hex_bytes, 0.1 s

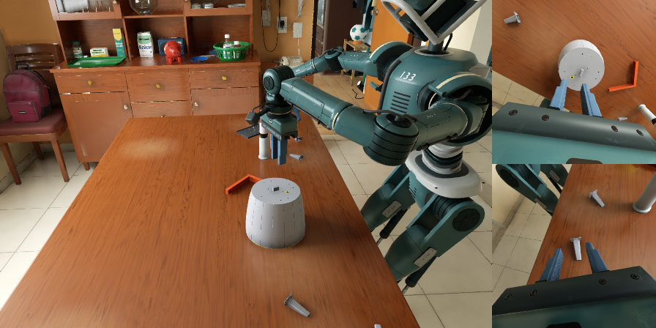R 201 630 1571, 30 67 -68, -91 0 -41, 44. L 75 454 864, 1 100 0, -41 1 91, 26. Base. Camera 716, -1 48 88, 100 3 0

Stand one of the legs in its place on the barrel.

7D47F98368008008009A0800800800800800800C31800800800
